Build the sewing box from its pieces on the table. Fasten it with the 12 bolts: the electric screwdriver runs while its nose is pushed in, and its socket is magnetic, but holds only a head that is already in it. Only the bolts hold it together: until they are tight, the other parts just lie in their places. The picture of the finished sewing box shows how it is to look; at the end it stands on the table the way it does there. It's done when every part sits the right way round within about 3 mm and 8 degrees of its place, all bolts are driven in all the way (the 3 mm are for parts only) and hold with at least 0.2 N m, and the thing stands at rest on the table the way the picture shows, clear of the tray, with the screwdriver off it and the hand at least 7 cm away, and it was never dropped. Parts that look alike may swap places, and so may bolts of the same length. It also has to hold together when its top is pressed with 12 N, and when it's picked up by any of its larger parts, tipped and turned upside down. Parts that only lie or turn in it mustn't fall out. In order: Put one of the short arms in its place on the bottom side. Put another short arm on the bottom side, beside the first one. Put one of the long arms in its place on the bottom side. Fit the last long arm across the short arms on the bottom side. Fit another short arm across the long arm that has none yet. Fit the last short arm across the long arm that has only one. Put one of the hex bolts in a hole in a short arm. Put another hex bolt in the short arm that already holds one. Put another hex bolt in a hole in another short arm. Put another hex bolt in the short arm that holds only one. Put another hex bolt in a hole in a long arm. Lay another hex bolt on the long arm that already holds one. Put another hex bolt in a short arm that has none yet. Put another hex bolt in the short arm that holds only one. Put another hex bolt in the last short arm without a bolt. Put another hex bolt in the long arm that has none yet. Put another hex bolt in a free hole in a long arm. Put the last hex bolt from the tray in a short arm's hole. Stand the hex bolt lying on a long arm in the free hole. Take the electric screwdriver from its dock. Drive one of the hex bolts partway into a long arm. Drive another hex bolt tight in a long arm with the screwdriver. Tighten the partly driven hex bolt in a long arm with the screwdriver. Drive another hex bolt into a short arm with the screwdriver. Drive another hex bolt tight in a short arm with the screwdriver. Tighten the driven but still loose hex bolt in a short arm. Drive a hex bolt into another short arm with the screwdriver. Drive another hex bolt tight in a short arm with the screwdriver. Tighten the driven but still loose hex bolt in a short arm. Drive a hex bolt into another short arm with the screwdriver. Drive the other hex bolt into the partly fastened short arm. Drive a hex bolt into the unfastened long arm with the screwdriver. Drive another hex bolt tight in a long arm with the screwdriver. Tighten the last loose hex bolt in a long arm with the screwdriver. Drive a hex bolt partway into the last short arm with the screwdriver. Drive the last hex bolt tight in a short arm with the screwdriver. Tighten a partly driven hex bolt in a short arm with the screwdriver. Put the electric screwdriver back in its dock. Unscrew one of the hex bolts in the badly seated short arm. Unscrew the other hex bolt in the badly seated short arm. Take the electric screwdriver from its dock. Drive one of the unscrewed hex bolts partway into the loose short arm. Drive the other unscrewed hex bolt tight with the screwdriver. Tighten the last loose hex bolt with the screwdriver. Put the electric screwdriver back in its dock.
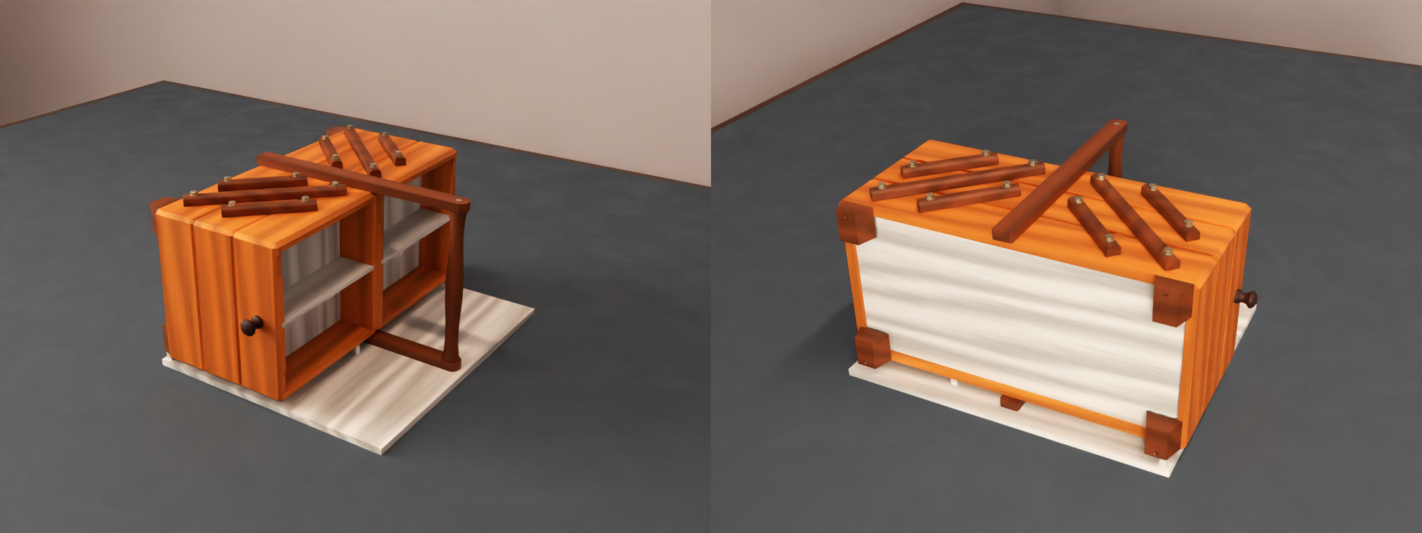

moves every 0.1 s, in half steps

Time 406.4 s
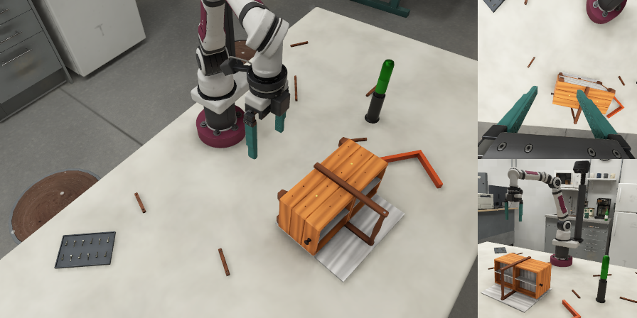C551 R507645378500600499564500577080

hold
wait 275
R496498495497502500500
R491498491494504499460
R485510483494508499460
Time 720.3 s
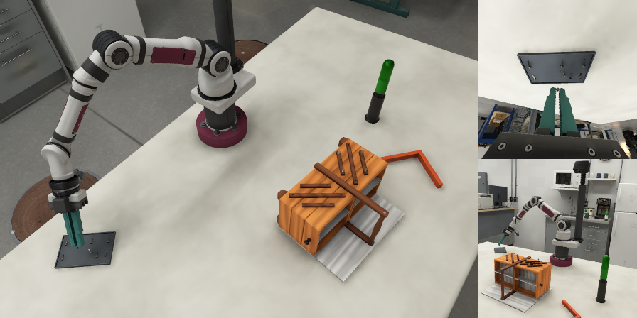C551 R386715357503581442599492494006

R581460449498510477500
R588464451498510477500
R592468453500508476500
R592470456501508474500
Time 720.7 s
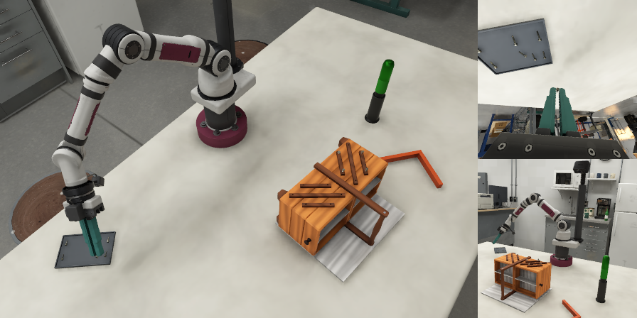C551 R405708347512580441596475486006

R592474460503510473500
R594476466503510473500
R595472468505508472500
R599472473507508473500
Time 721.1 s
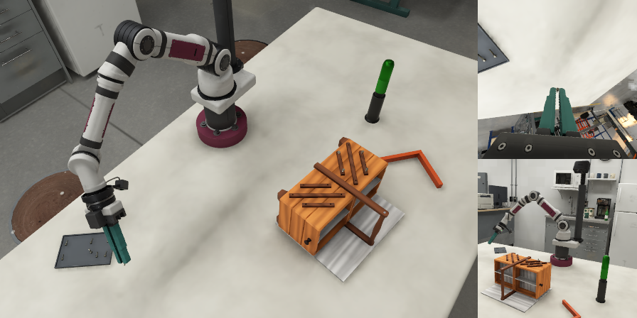C551 R425702340523579443588458478006

R600472477507510473500
R600474482507510473500
R602476483508508474500
R602476488511508475500
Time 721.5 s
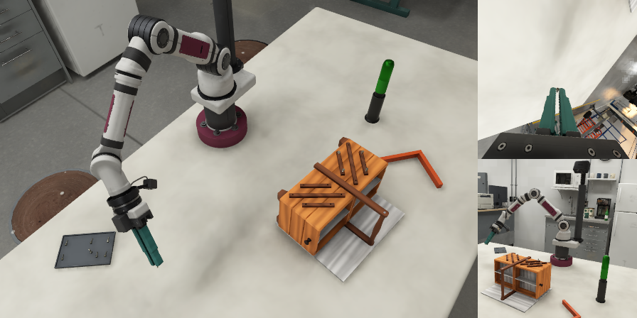C551 R446696336533577445577445468006

R606476490513508473500
R610478495514508472500
R608480499516508474500
R604482504517508475500
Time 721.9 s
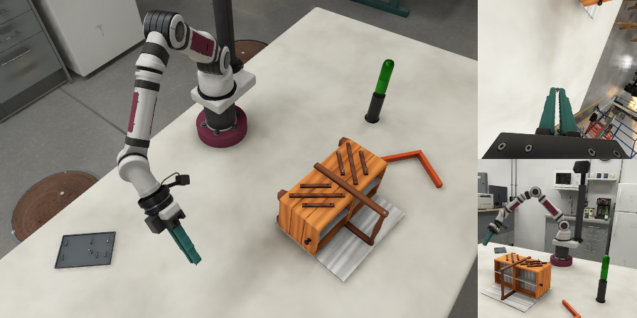C551 R467692335542576450566437458006

R600484509517508475500
R601482513518508474500
R603478519520508476500
R605476523521508478500
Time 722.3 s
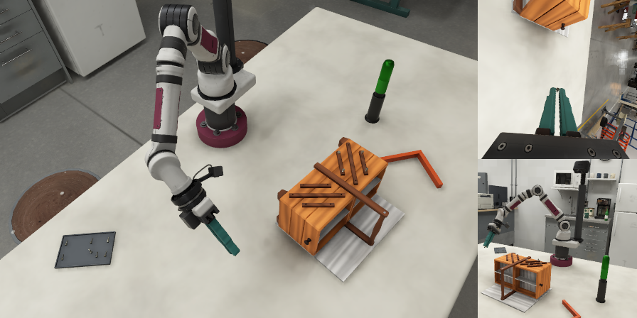C551 R491687339552575458550434444006

R606478527524506478500
R604480531525506480500
R599480535525508480500
R594482538528508480500
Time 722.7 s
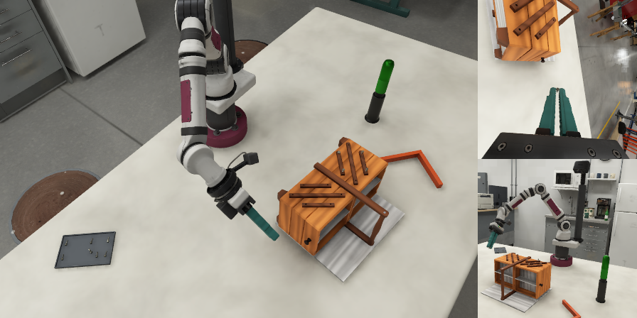C551 R513683345560573468536439429006

R594486541529506482500
R592488545529506482500
R589488552532508482500
R585488557534508485500
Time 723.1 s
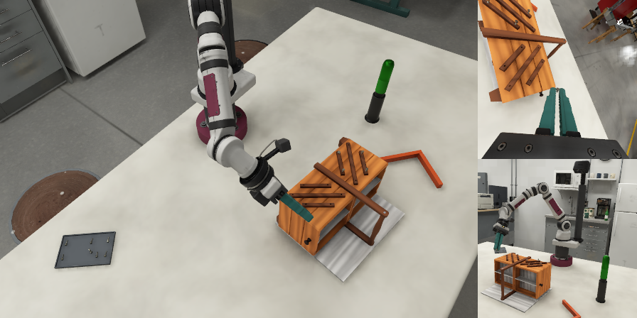C551 R532680355567572480525453415006

R585486557533506488500
R586488561533506488500
R582492566536506489500
R576500568539506492500
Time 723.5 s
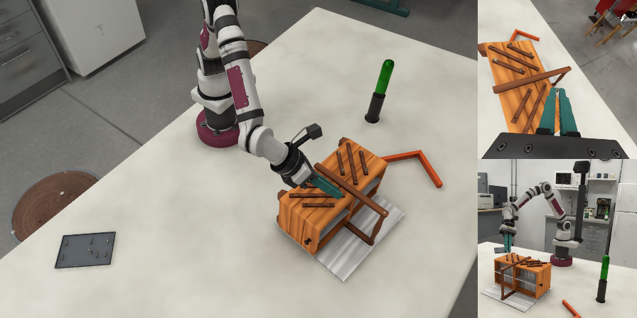C551 R547678367571570493518472406006

R569508568538506495500
R557516562533504498500
R544524550527504500500
R529526533520502500500
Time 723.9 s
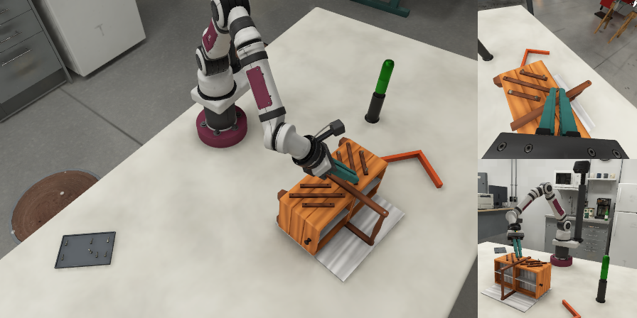C551 R561682381571570507514497401006

R516522518512500499500
R507514507504500499500
hold
hold
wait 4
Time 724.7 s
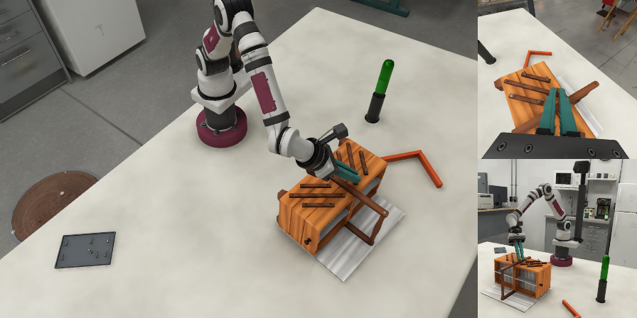C551 R562685382572569510514500401006

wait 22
R498502501500500503500
R496504505498500504500
R497506507498500504500
R501506504
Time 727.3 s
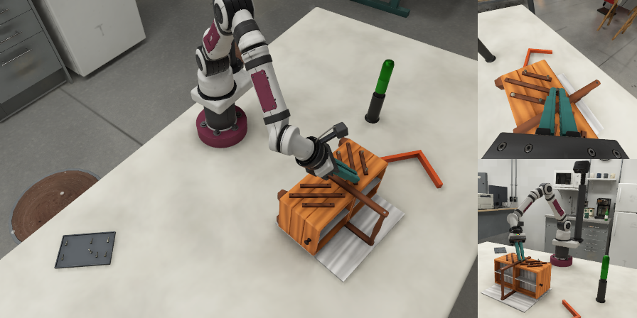C551 R561685383570570509513499401006

hold
R501502502
hold
hold
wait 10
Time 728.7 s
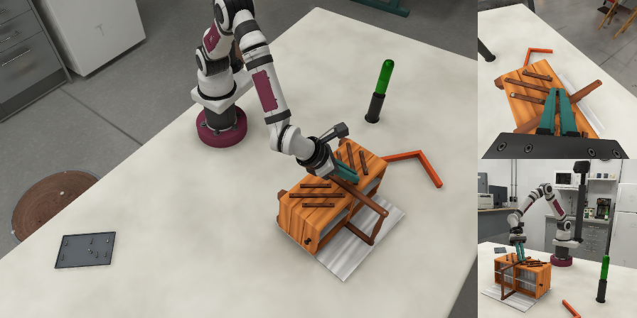C551 R562686383570571509513499401006

R499500498494500499500
R499500498490500500500
R499500498491500501500
R500500500496500501500
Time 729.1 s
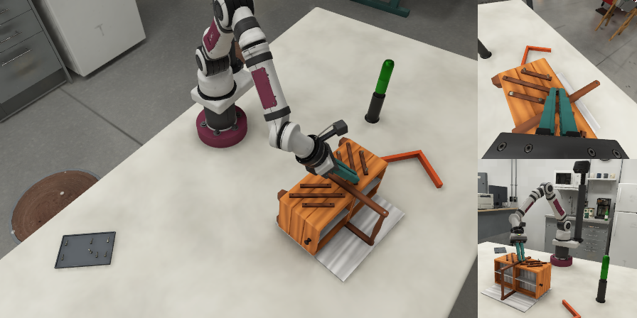C551 R562686383570571505514494401006

R500500500
hold
hold
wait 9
R500504500
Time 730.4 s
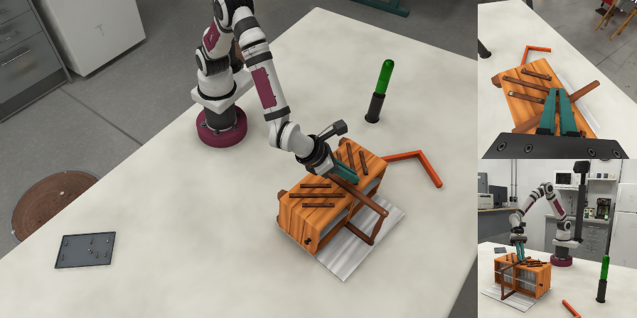C551 R562686383570571505514494401006

R500508500
R500510500505500496500
R500508500507500493500
R500504500505500494500
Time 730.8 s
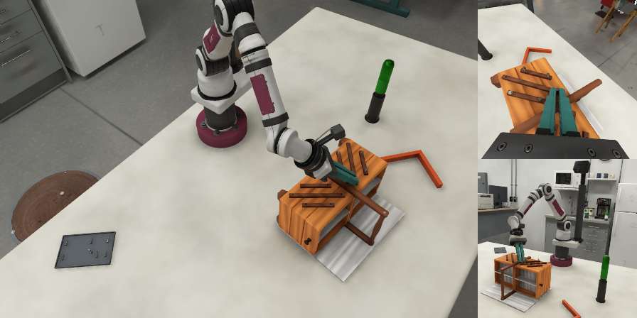C551 R562688383572569507513496401006

hold
R500502500
hold
hold
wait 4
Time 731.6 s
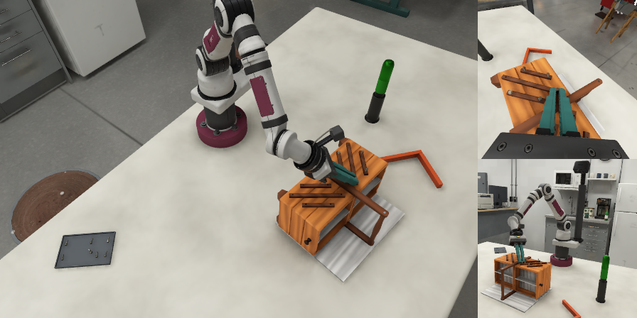C551 R562688383572568508513497401006

hold
hold
hold
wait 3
R500500500500500500504
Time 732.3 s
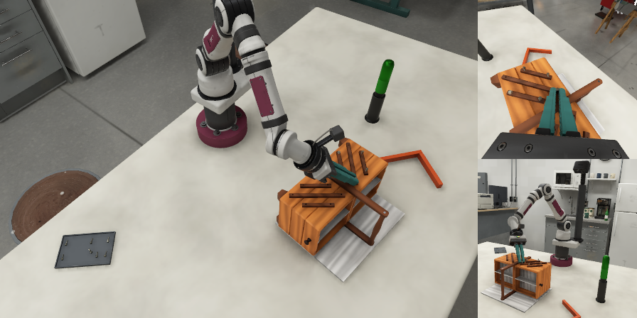C551 R562688383572568508513497401006

hold
hold
hold
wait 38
R498498501
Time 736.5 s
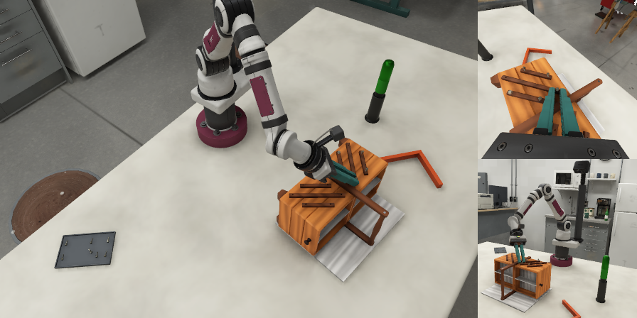C551 R562688383572568508513497401010

R498494501
R498488501
R497482500
R491474491500502500500
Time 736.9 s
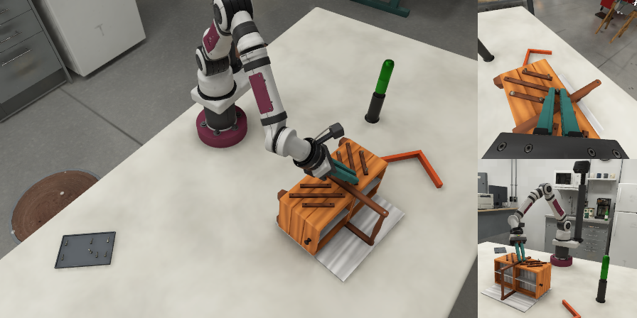C551 R561686383572569508513497401010

R483470480500504500500
R465472466500508503500
R448476451501512504500
R433486442504516505500
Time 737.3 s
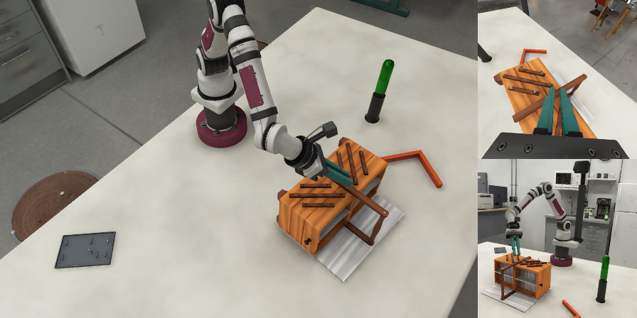C551 R554680376572570503508497400010

R424496439506518508500
R418504438507518510500
R414508439508518511500
R410512444510520510500
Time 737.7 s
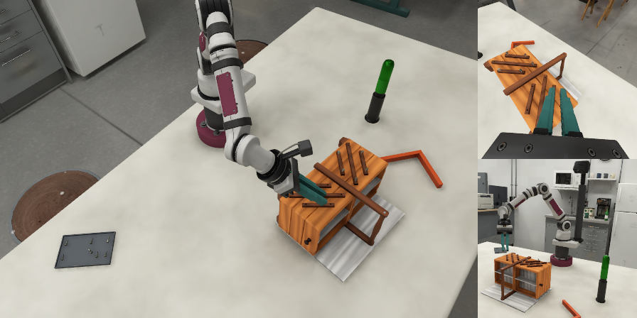C551 R537680363567574498495503400010

R411512448510520510500
R410516451509520513500
R407518454511520515500
R404518459512522513500
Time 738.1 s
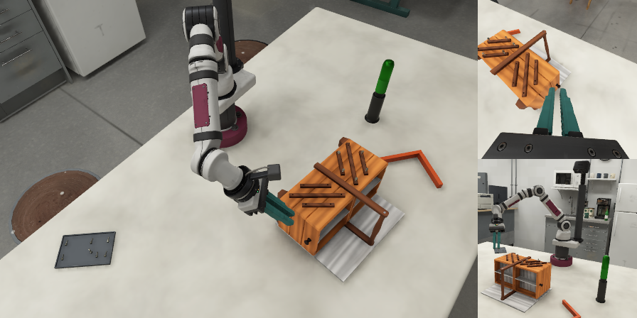C551 R517683352561579495480509402010

R400518464512522513500
R400518471511522515500
R398520478511522515500
R398520482512522513500
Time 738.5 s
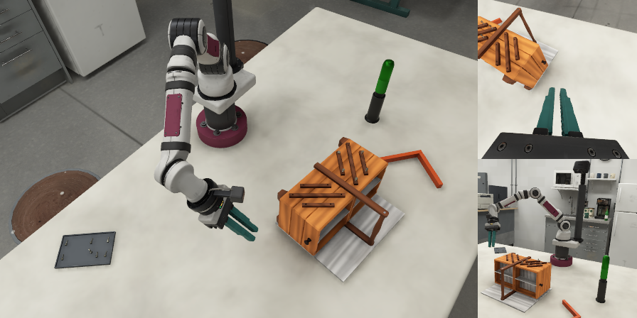C551 R496686346553585493464515408010

R398520485513522515500
R397520488513522515500
R397522491515524514500
R396524496515524514500
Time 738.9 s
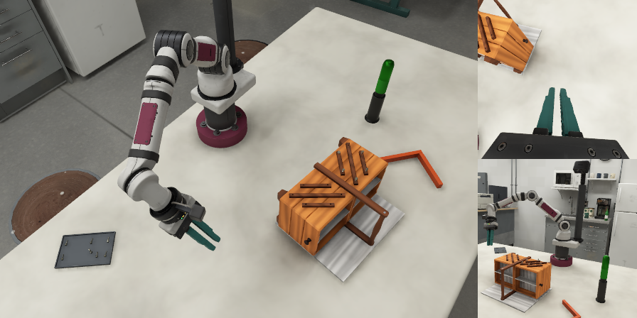C551 R474690343543590494447520417010

R397524501515524517500
R397524508515524517500
R396524513516526515500
R400526518516526515500
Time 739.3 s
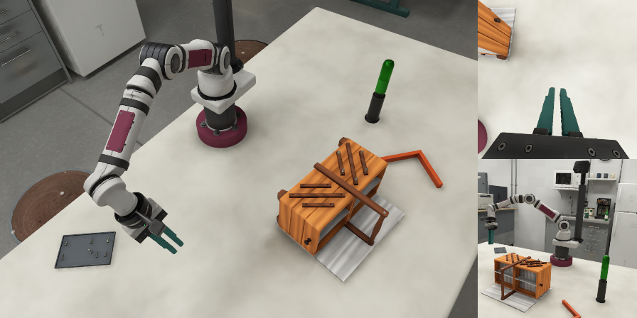C551 R452695344533594498431523431010

R403526523516526515500
R404528527516526515500
R402532529516528515500
R403534530516528515500
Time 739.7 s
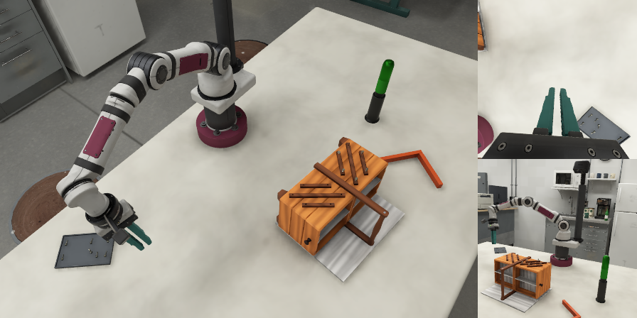C551 R431701350524597503417522449010

R405536536518528514500
R408538544518526514500
R415542549518526514500
R420548550517526513500
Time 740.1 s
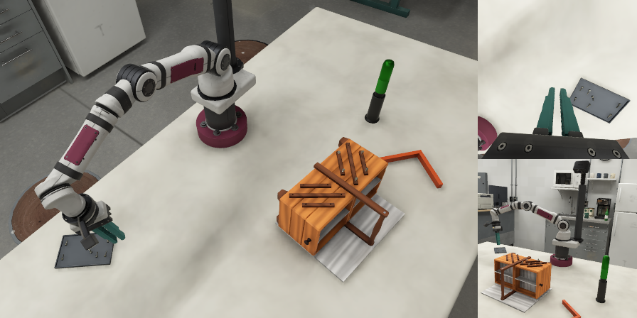C551 R411709359516598512407519469010

R428552544517524513500
R441552538513520511500
R454546528510514507500
R473534517506508505500
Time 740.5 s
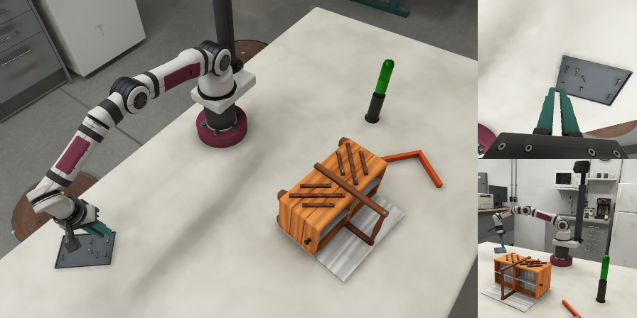C551 R398719367512597519402515485010

R489524505
hold
R500504500501500502500
R500500500
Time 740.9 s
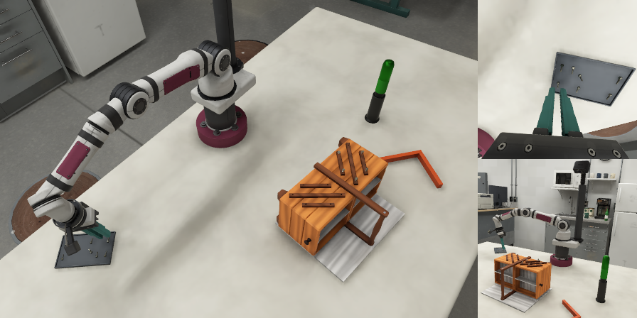C551 R397722368511597520402514487010

R500500500500500500500
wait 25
R500502500
R500508497
R500516497
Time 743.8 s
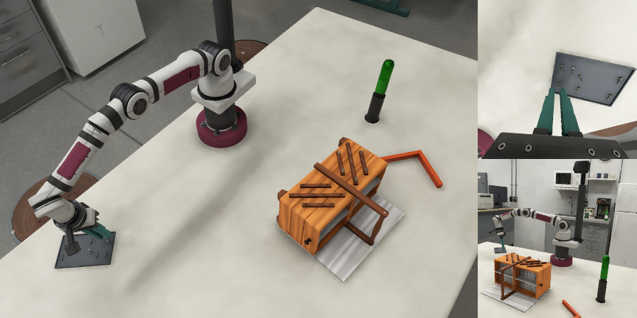C551 R397723368511597520402514487010

R503522498
R504522499
R503516500
R500510500
